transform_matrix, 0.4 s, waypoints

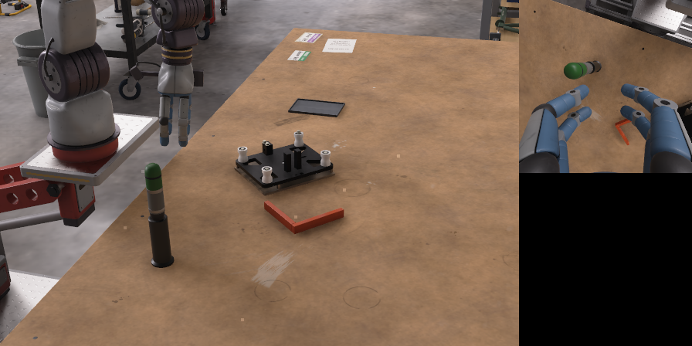R 637 -204 261, -6 -12 -99, -33 94 -9, 46, tips 19 -31 147, 18 31 147, -18 31 147, -18 -30 146. Base. Camera 1271 -1524 928, -29 84 -46, 95 31 -4
matrix: -0.941 -0.332 -0.063 0.637 -0.323 0.939 -0.122 -0.204 0.099 -0.095 -0.991 0.261; gripper: 0.046; thumb: 0.019 -0.031 0.147; index: 0.018 0.031 0.147; middle: -0.018 0.031 0.147; ring: -0.018 -0.030 0.146
base: 0.000 0.000 0.000

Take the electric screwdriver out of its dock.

matrix: -0.973 -0.229 -0.002 0.616 -0.229 0.973 -0.005 -0.272 0.003 -0.005 -1.000 0.265; middle: -0.018 0.031 0.146; ring: -0.018 -0.031 0.146
